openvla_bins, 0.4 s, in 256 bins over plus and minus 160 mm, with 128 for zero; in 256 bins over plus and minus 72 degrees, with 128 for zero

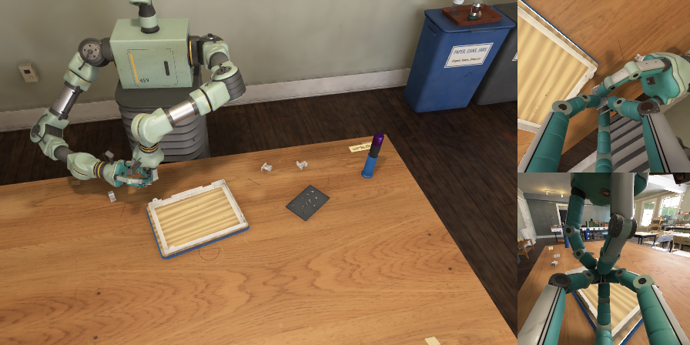R -382 22 1356, 97 18 -16, -21 95 -21, 7, tips 0 -14 145, 9 6 144, -9 6 145. L -371 3 1339, -22 56 80, -97 -7 -22, 12, tips 0 14 145, 13 -7 145, -11 -6 145. Base. Camera 1165, 2 -68 -73

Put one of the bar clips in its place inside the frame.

128 128 128 128 128 128 21 128 125 129 131 130 130 125 129 129 128 128 128 128 128 128 0 128 128 128 128 128 128 128 128 128 128 128 128
